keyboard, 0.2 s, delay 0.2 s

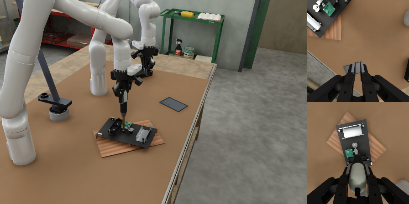R -102 597 1037, 2 100 0, -45 1 -89, 30. L -2 578 1304, 0 100 0, -51 0 86, 11. Camera 829, 3 51 86, 100 -6 0

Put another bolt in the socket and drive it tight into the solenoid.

R> f1 x10
